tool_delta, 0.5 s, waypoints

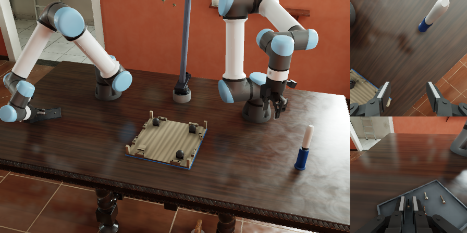R -701 1047 1593, 15 50 85, 98 0 -17, 12. L 379 779 1198, 0 100 1, 43 1 -90, 63. Camera 1075, 0 56 83, 100 -1 0

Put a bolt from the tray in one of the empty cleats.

R498500501500500500488 L500500500
